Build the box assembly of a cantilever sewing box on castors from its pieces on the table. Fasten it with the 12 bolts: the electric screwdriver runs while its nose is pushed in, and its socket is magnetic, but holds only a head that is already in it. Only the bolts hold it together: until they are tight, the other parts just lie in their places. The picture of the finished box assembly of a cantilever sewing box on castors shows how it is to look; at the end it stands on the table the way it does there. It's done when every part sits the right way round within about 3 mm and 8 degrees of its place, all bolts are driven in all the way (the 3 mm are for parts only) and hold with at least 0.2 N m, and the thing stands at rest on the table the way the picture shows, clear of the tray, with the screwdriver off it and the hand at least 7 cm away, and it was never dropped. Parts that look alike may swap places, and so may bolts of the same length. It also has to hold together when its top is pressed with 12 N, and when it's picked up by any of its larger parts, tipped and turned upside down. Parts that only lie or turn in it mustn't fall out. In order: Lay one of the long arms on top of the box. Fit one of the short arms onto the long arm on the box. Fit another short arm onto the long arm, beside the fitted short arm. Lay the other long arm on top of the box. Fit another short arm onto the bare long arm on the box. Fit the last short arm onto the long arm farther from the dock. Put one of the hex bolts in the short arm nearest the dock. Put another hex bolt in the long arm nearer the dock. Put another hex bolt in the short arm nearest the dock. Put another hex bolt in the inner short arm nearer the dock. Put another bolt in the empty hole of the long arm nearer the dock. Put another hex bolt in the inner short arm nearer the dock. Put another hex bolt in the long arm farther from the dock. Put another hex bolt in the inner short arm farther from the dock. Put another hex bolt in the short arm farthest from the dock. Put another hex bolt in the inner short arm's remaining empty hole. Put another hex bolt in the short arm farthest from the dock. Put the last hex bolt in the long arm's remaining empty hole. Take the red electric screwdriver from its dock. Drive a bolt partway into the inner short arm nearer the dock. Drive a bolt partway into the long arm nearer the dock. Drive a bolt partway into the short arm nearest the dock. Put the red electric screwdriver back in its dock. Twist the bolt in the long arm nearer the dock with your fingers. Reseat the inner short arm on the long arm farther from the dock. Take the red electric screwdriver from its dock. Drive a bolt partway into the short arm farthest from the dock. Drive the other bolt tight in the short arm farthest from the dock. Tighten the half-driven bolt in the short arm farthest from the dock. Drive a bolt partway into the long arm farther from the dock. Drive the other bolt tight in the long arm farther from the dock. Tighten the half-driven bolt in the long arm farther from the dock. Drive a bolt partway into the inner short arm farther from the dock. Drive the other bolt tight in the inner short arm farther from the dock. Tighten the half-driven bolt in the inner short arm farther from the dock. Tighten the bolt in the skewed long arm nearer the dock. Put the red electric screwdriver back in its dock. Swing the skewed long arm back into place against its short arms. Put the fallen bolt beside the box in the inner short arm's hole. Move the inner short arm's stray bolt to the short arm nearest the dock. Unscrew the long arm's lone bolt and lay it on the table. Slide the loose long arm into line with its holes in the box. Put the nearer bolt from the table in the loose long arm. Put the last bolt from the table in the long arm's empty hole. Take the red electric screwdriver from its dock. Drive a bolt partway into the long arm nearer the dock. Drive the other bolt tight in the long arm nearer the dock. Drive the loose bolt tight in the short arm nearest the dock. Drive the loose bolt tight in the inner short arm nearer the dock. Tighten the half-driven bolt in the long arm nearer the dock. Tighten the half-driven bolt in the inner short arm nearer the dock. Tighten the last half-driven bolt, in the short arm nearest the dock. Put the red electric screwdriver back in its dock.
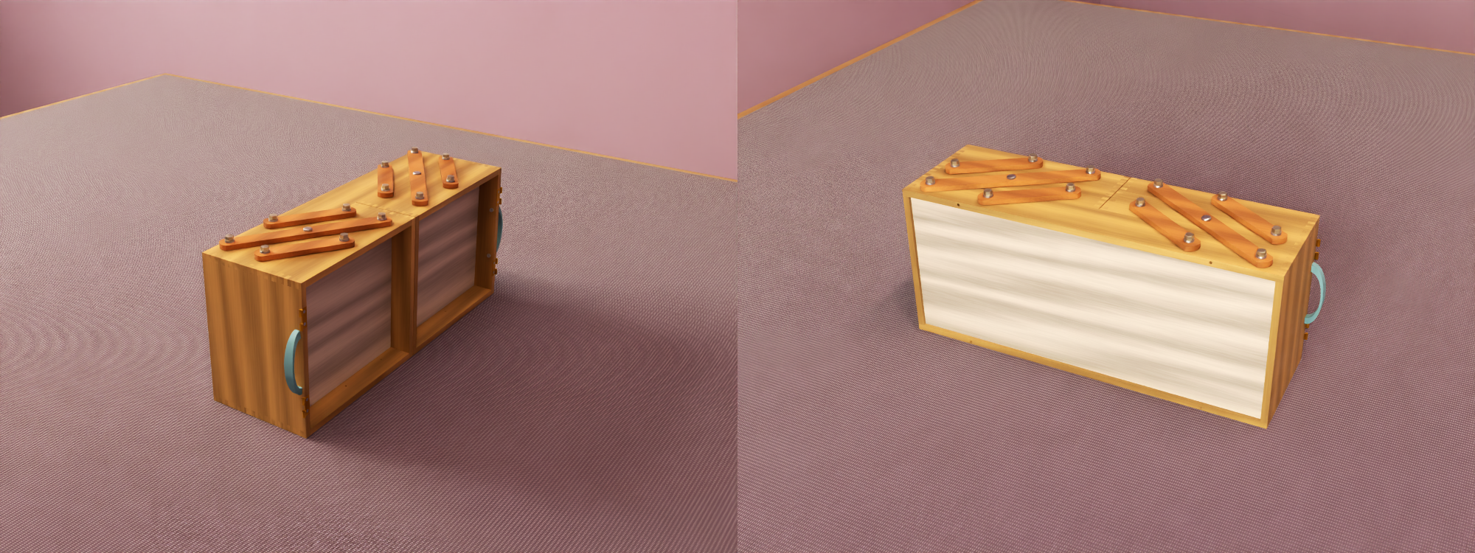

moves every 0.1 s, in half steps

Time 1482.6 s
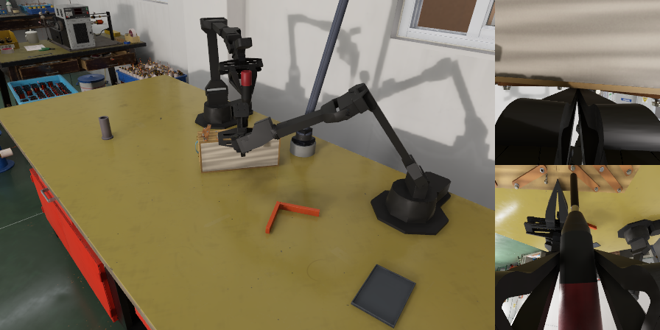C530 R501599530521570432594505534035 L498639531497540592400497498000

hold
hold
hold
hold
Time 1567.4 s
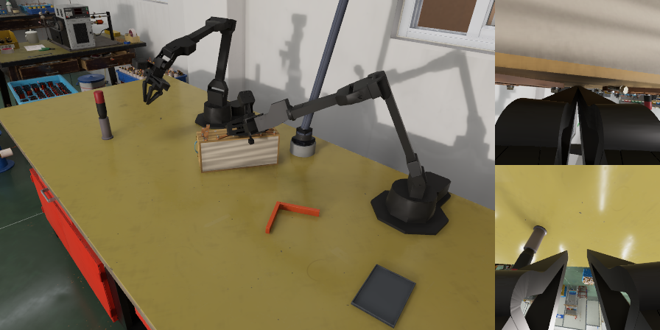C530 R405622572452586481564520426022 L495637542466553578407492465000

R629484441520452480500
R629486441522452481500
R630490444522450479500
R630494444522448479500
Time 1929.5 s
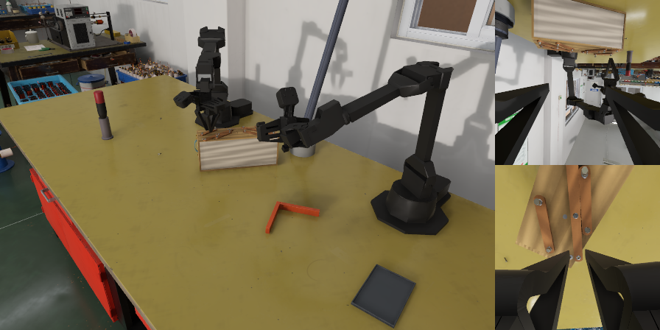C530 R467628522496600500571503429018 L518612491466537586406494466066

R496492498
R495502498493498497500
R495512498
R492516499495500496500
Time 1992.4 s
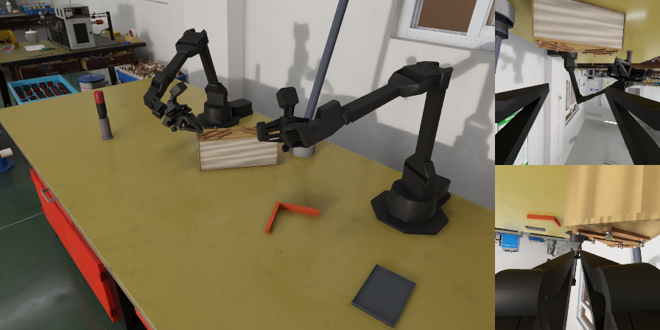C530 R465628522587540472525513596006 L518612491466537586406494466066

R498474499
hold
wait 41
R501480498493500501500
R505488498
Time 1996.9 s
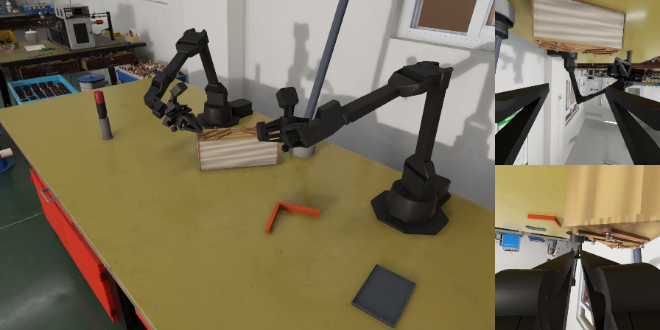C530 R465628522587540471525514596006 L518612491466537586406494466066

R507494499494500499500
R508498497
R508500497
R506502496496498500500
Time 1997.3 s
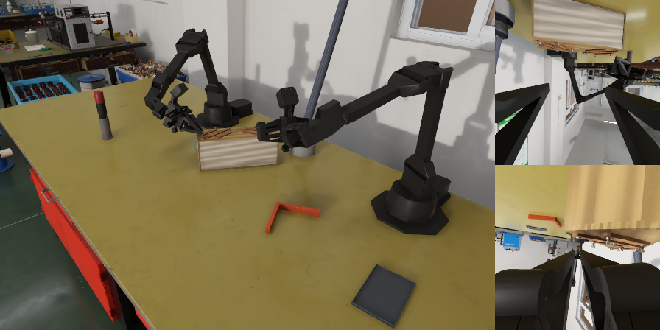C530 R465630522587540471525515596006 L518612491466537586406494466066

R508504497
R508502497
R508500497
R508498497
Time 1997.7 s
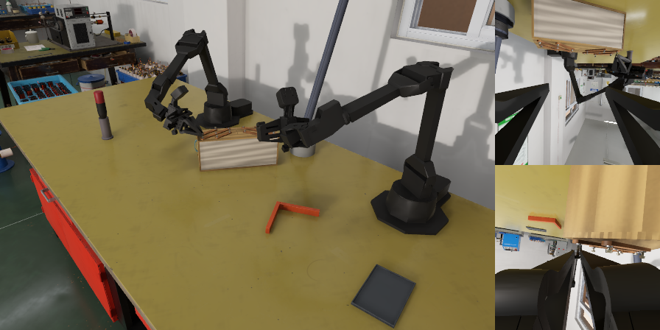C530 R465631522587540471525516596006 L518612491466537586406494466066

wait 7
R505492498
hold
hold
R505494498
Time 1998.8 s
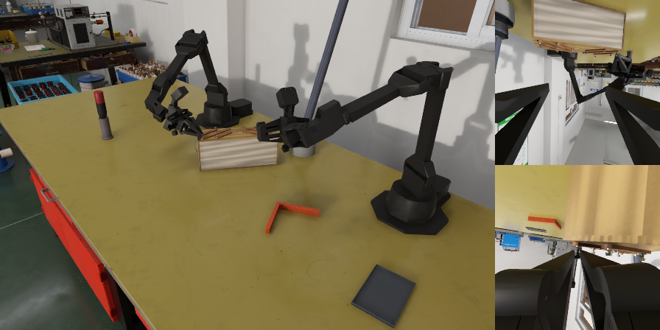C530 R465632522587540471525516596006 L518612491466537586406494466066

R507494499
R507496499
hold
hold
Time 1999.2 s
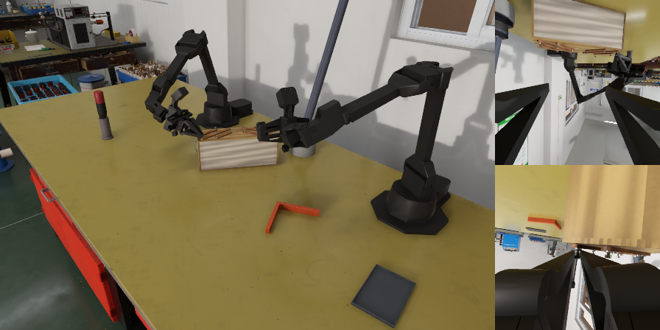C530 R465633522587540471525516596006 L518612491466537586406494466066

hold
hold
hold
hold
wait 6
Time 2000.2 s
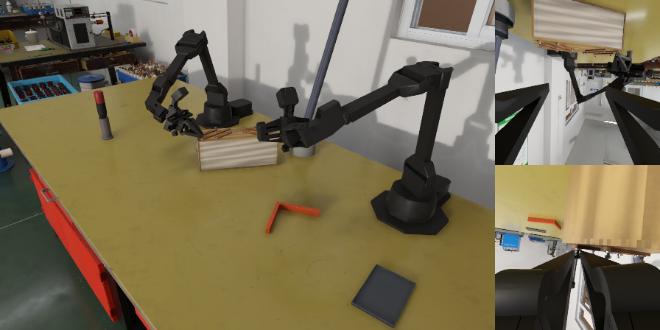C530 R465633522587540471525516596006 L518612491466537586406494466066

hold
hold
hold
hold
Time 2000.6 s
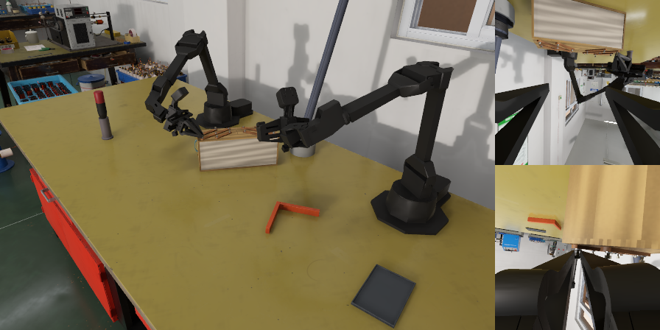C530 R465633522587540471525516596006 L518612491466537586406494466066

hold
hold
hold
hold
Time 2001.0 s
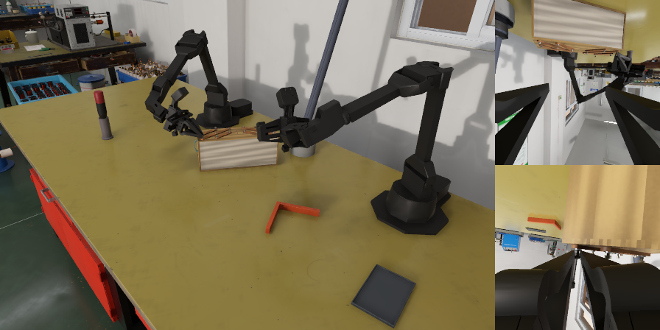C530 R465633522587540471525516596006 L518612491466537586406494466066

hold
hold
hold
hold
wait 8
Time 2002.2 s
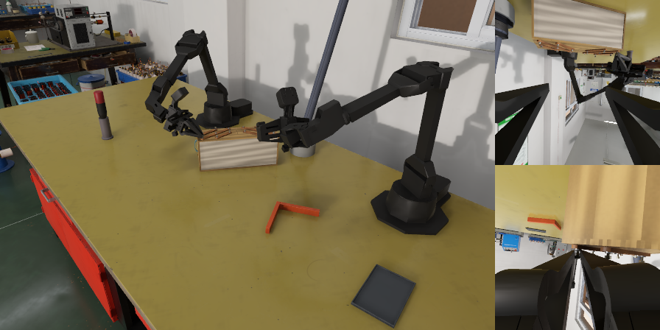C530 R465633522587540471525516596006 L518612491466537586406494466066

hold
hold
hold
hold
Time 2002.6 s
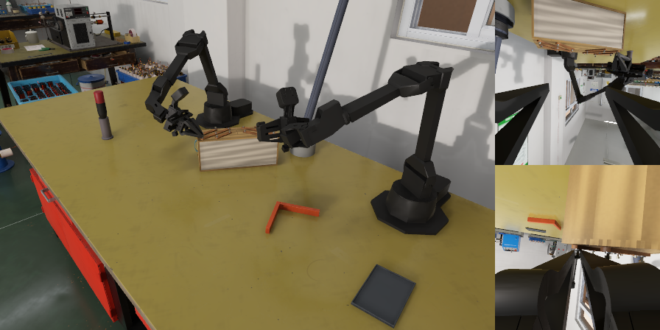C530 R465633522587540471525516596006 L518612491466537586406494466066

hold
hold
hold
hold
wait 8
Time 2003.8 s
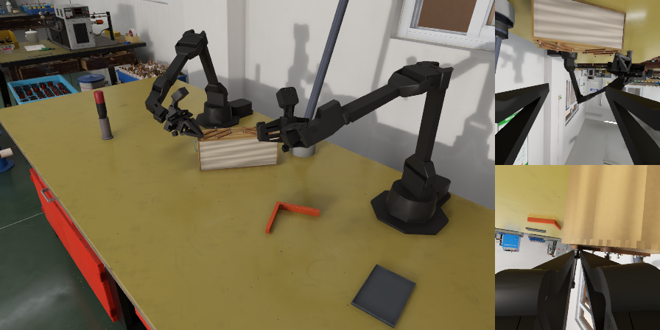C530 R466633522587540471525515596006 L518612491466537586406494466066

hold
hold
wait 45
R505490498496498500509
hold
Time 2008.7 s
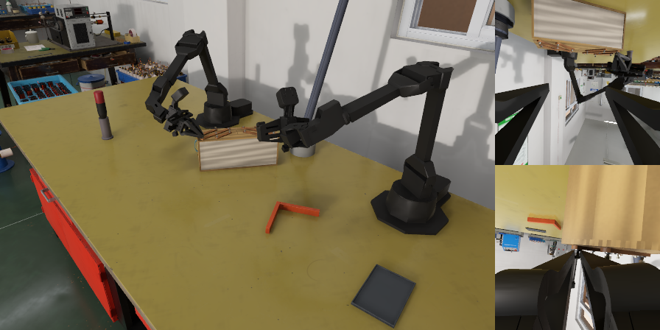C530 R466633522587540471525515596008 L518612491466537586406494466066

hold
hold
hold
R501482498496500500500
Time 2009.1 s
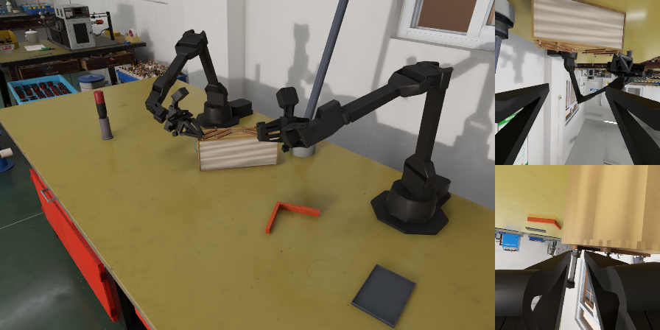C530 R466633522587540471525516596015 L518612491466537586406494466066

R495470498495500502500
R487462499
R481454503495502502500
R473448507497506503500
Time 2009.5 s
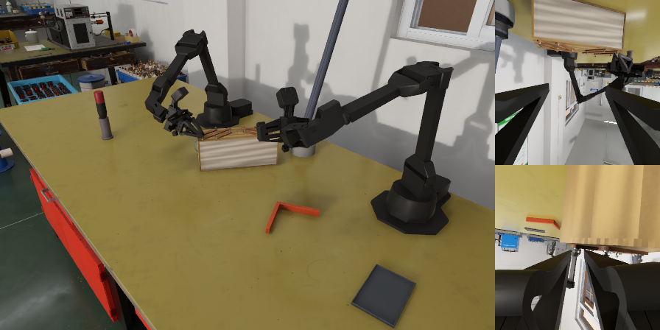C530 R465632523587540472524514596015 L518612491466537586406494466066

R467446516503512503496
R463450529514520502500
R458458545527530499500
R453468560540540498500
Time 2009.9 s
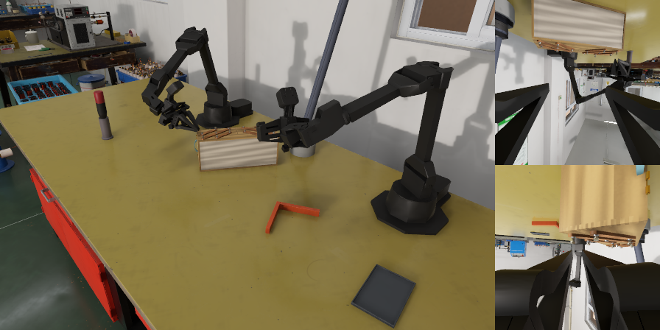C530 R461628527585543469532505595011 L518612491466537586406494466066

R449476569549550498500
R448482578556556497500
R449490585559560496500
R448496586558562493500
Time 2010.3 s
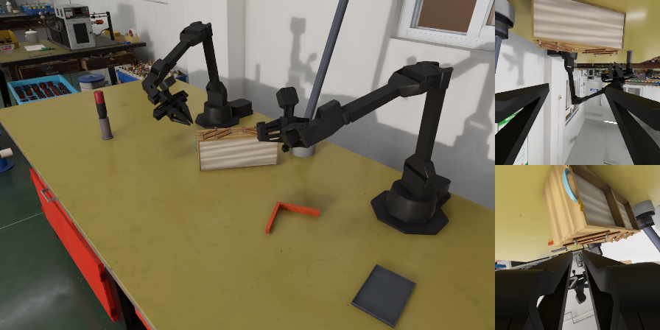C530 R453628538576552461557474578011 L518612491466537586406494466066

R448502588558564493500
R448504588557566490500
R450506587555566490500
R451508585553568489500
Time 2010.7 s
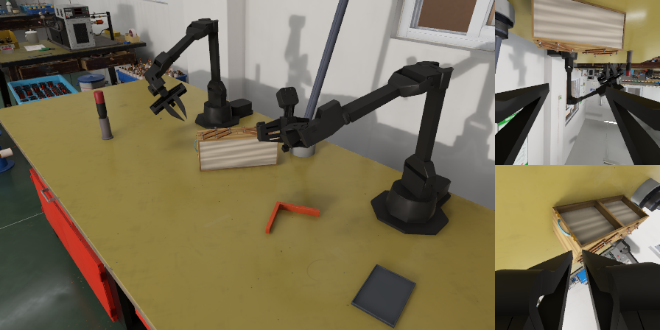C530 R446630550566561456575451545011 L518612491466537586406494466066

R451510585551570488500
R451514585550570487500
R450516587548572486500
R450516587548574486500
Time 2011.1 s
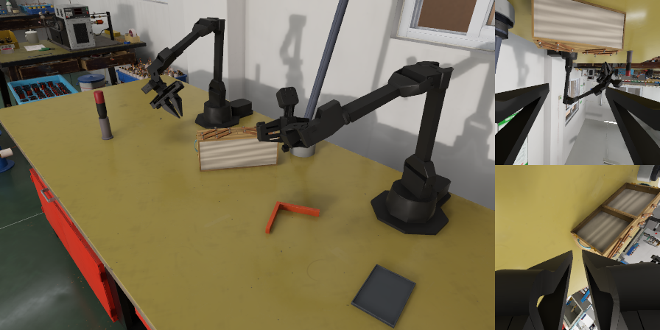C530 R438634566553571453576436490011 L518612491466537586406494466066

R448516586546574485500
R449518585544574485500
R451520585542576484500
R451520585541578486500
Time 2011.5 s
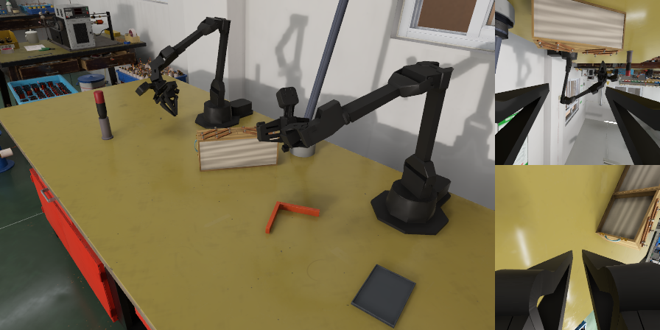C530 R431637577543578454559437450011 L518612491466537586406494466066

R452518588540578485500
R450518587538578484500
R452518588538578484500
R452520588535580485500
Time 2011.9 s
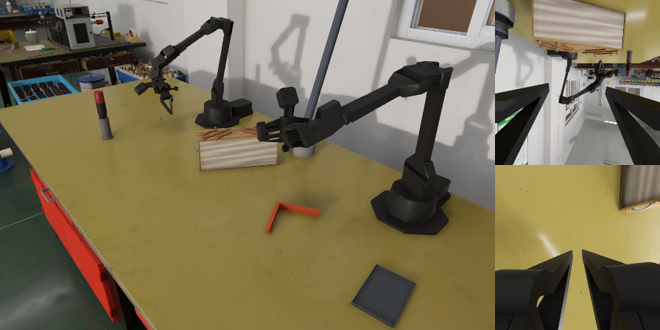C530 R423642593531585457518451415011 L518612491466537586406494466066

R452520588535580485500
R449518589533582486500
R448518588532582488500
R447518590530582487500
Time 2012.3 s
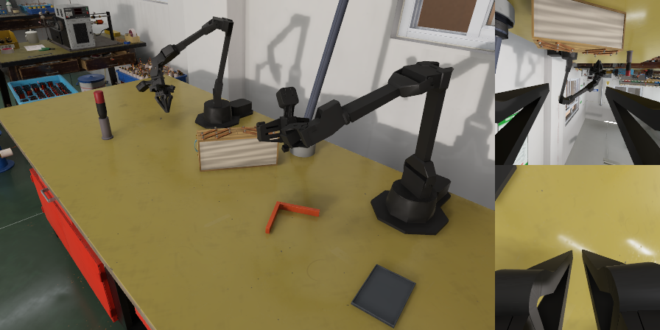C530 R416645607521590463472469409011 L518612491466537586406494466066

R447520590529584489500
R446518592528584491500
R444514591527584493500
R442514590527582493500
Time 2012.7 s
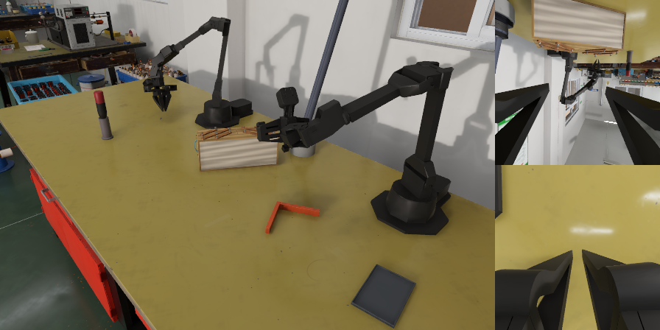C530 R409650621513595470431487429011 L518612491466537586406494466066

R442516590525582494500
R448522582522574495500
R455528572519564497500
R465532554514548498500
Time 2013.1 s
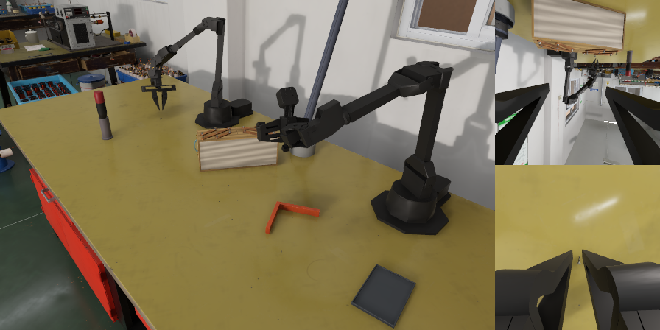C530 R403654633508597478407499463011 L518612491466537586406494466066

R474532539509534500500
R480528524506522501500
R487522514
R493514506
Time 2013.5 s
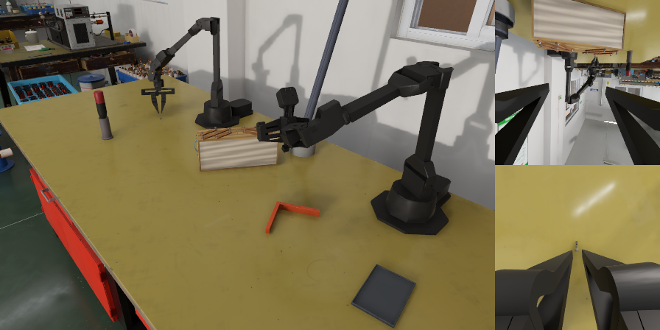C530 R400660638506598482403502477011 L518612491466537586406494466066

hold
hold
hold
hold
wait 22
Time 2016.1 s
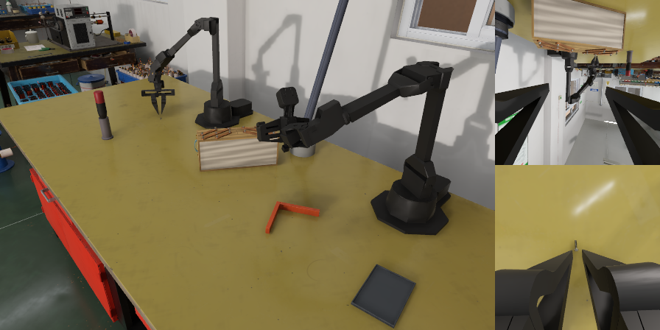C530 R400661638506598482403502478011 L518612491466537586406494466066

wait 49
R497496503
hold
R497498501
R499502497499500502500
R501508494499498502500
R501516492499496502500
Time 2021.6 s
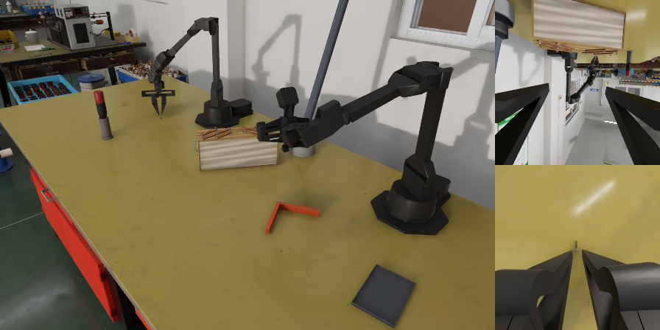C530 R400662638506598482402502478011 L518612491466537586406494466066

R500522489499494502500
R499524488
R498522490
R499516493
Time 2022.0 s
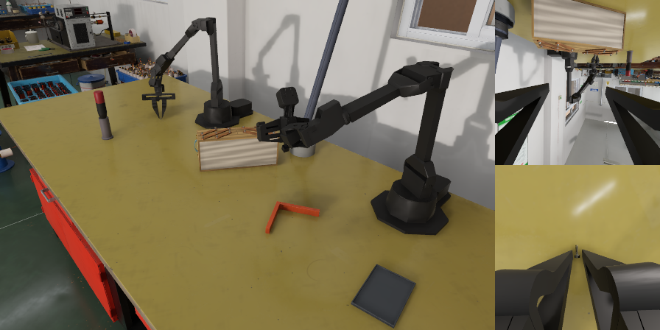C530 R401665637506598482403501476011 L518612491466537586406494466066

R498510495
hold
R500506496500498500495
hold
hold
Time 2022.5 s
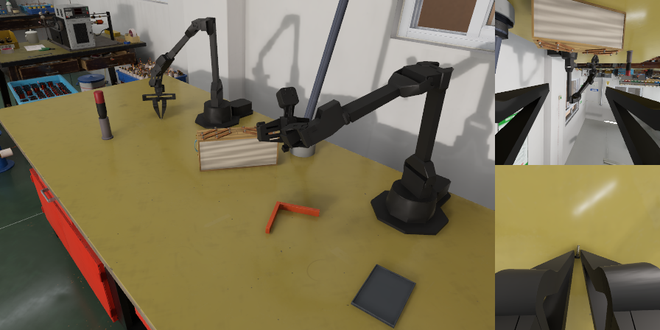C530 R401666637507598482403502476007 L518612491466537586406494466066

R495506496499498502497
hold
hold
R494506495
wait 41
R493500497
R492488499500500504500
R491478500502498505500
R492468499
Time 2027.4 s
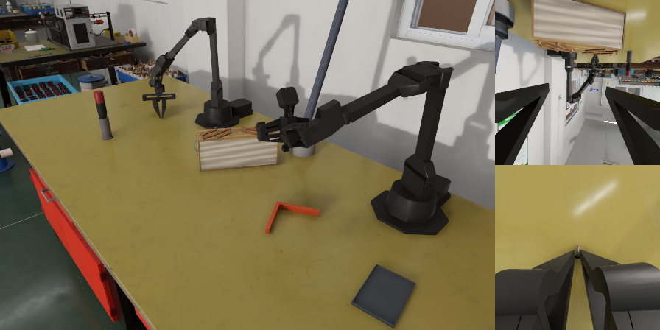C530 R401665637507598482403502476006 L518612491466537586406494466066

R499456493506492505500
R506450483511484505506
R515446465517472506500
R526446450524458506500
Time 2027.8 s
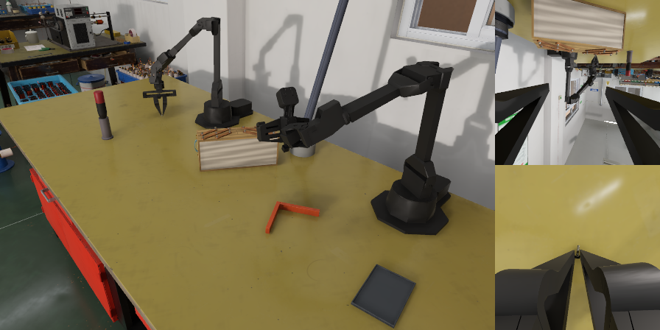C530 R403660635508599487405504470006 L518612491466537586406494466066

R540446435532446508500
R548446421537434510500
R550446413541426516500
R550444408540422522500
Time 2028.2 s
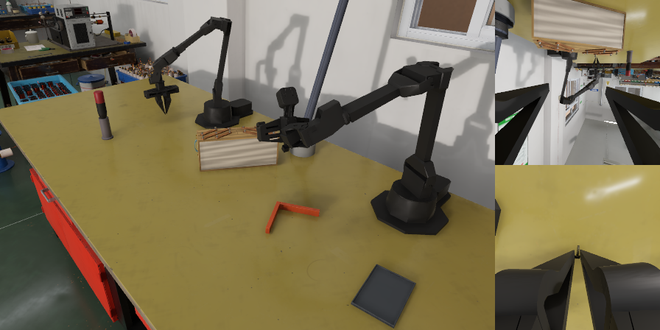C530 R410653624506600508419509442006 L518612491466537586406494466066

R549444406537422530500
R547442405533422534500
R549442399527422538500
R551440396521422540500
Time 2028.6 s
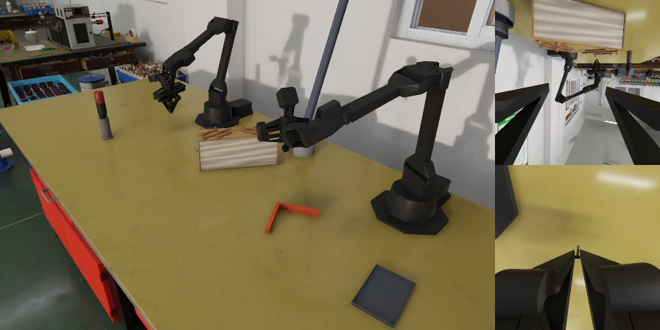C530 R418645608483595525448513415006 L518612491466537586406494466066

R556442389516424542500
R559442386509424543500
R564442382502426545500
R567442379498426545500
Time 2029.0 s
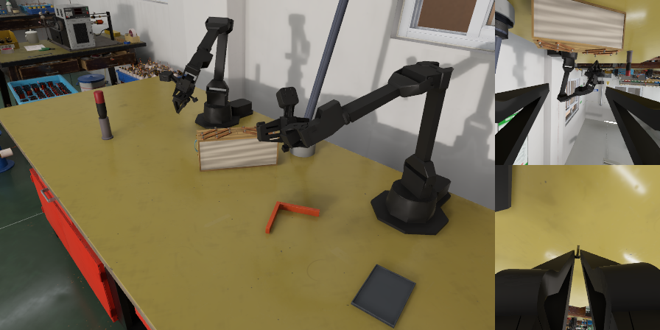C530 R426639594457587522480514403006 L518612491466537586406494466066

R573444379492426542500
R580448380489426539500
R585450383484428537500
R591450385480428535500
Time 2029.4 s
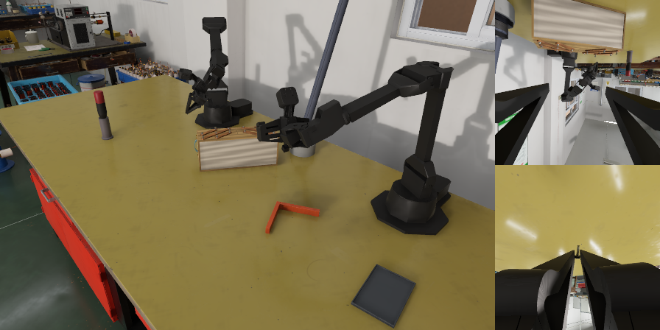C530 R440631574433574494522512403006 L518612491466537586406494466066

R596452387477428531500
R602454394475428531500
R608456399474428528500
R614458406472426525500
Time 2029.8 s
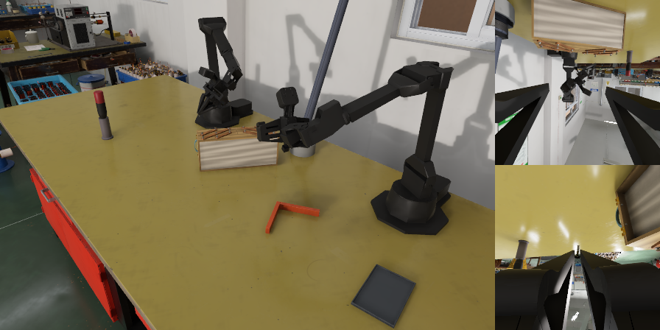C530 R455625559430559459556509417006 L518612491466537586406494466066

R618462412471426520500
R619466420470428517500
R614474430472432514500
R604482443475440513500
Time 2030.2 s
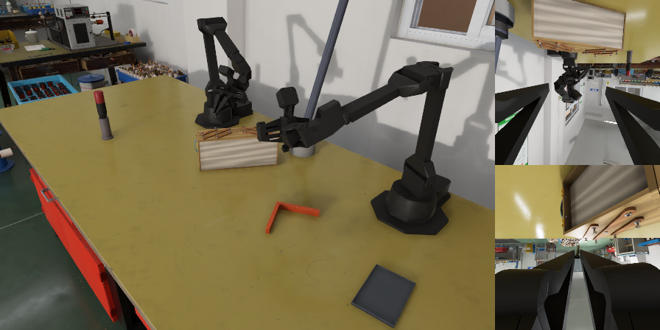C530 R473621546448544427582505444006 L518612491466537586406494466066

R585492457481452509500
R566502470486464507500
R543508482489474504500
R526512490
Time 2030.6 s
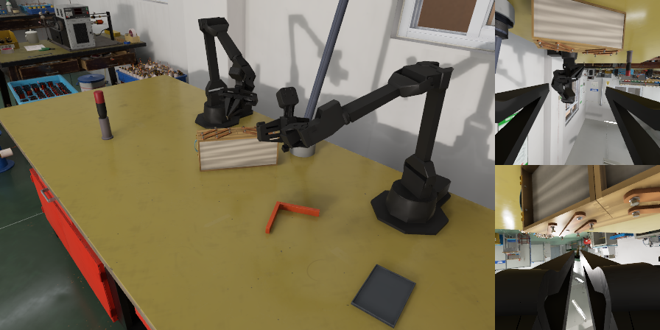C530 R483621540464536414593504462006 L518612491466537586406494466066

R515510496
hold
R506500501
hold
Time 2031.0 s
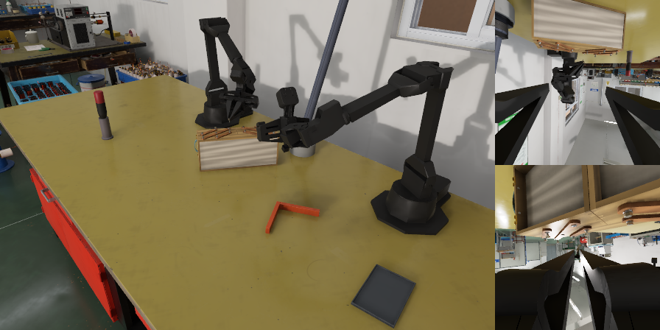C530 R485623539466535413594504465006 L518612491466537586406494466066

hold
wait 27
R503496499
R497498497498500499500
R495504496
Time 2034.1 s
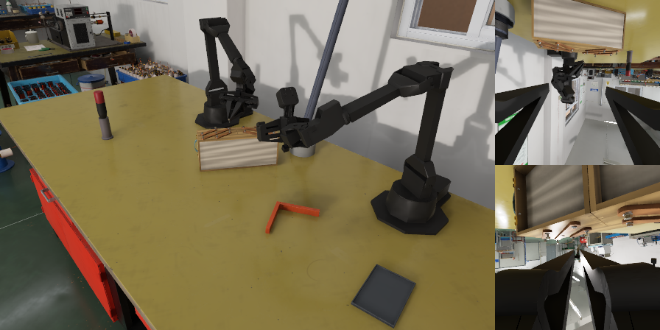C530 R485623540466535412594504466006 L518612491466537586406494466066

R494508495497502501500
R491508496
R493504497
hold
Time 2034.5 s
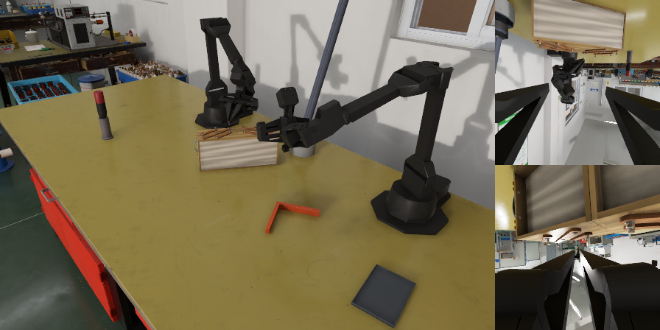C530 R484625539466534412594505465006 L518612491466537586406494466066

hold
R495496498
hold
hold
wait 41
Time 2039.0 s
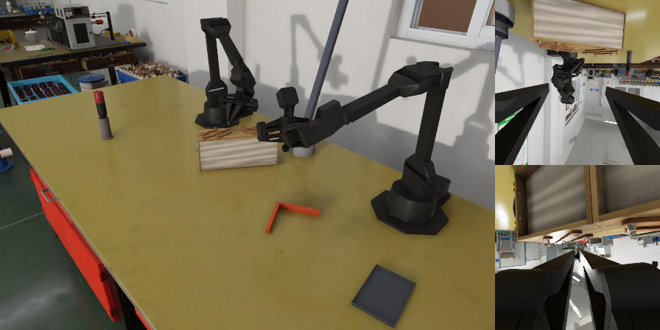C530 R484626539466534413594505465006 L518612491466537586406494466066

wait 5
R499490497499500502500
R502486496499500506500
R504482495501500512500
R507476494502500516500
R511478494501500513500
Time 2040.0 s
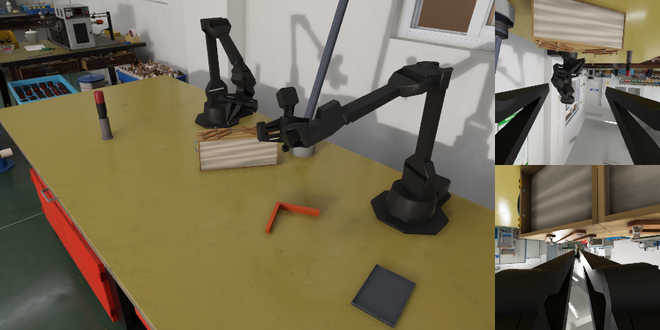C530 R484625539463535414593511465006 L518612491466537586406494466066

R511482494498500510500
R510488493498500505500
hold
R510488493
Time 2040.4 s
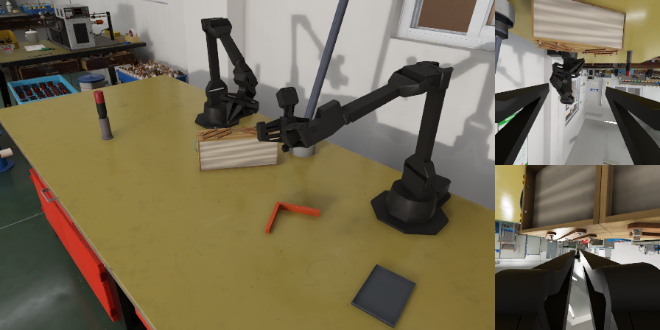C530 R484625539461534414592517465006 L518612491466537586406494466066

hold
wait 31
R506490496
R505494498
R504498500
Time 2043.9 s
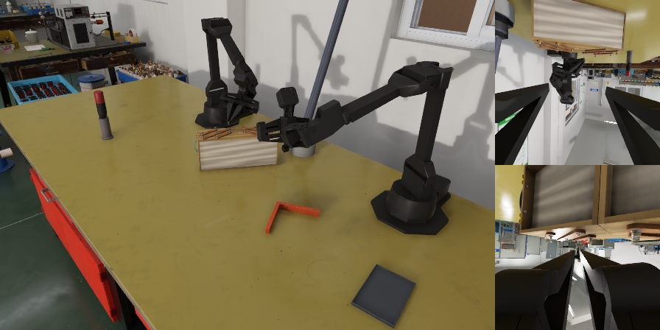C530 R484625539461534414592516465006 L518612491466537586406494466066

R504502500
R505504502
R506506501
R506506501
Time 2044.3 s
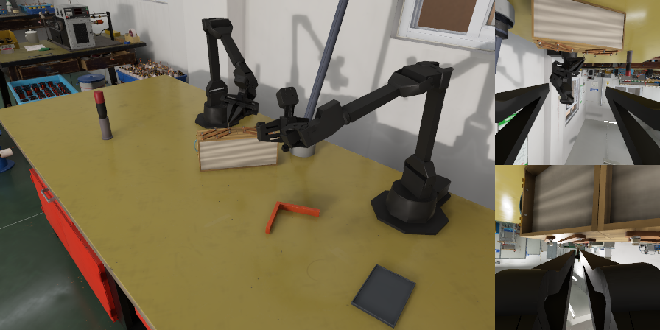C530 R484627539461533414592516465006 L518612491466537586406494466066

R506506501
hold
R506500501
hold
